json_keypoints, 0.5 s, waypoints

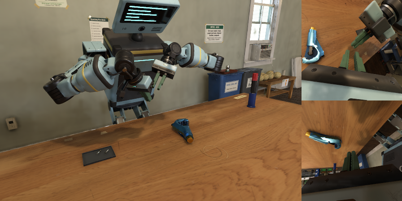R 466 -115 931, -26 54 -80, -89 -46 -3, 2. L 442 -57 973, 29 -64 -71, -63 -69 36, 16. Base. Camera 1115 -438 1143, -85 44 -29, 47 88 -5
{"right": {"points": [496.9, -180.2, 1026.6, 475.4, -110.0, 931.0, 456.2, -120.0, 930.4]}, "left": {"points": [406.9, 19.4, 1058.3, 430.9, -69.2, 979.1, 453.5, -44.5, 966.3]}, "base": [0.0, 0.0, 0.000]}

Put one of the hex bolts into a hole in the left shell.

{"right": {"points": [494.5, -165.6, 1033.6, 470.4, -91.4, 941.8, 452.0, -100.1, 941.9]}, "left": {"points": [406.6, 19.8, 1057.6, 430.9, -69.2, 978.8, 453.5, -44.5, 966.1]}}
